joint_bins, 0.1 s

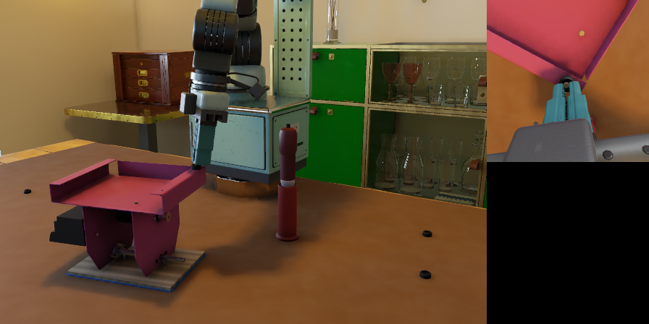R joints -39 33 -10 116 -6 28 70, 398 169 194, 13 -9 -99, -57 -82 0, 6. Camera 1062 734 417, -79 -56 -26, -57 82 -2

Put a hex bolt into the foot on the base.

128 128 128 128 128 128 128 0
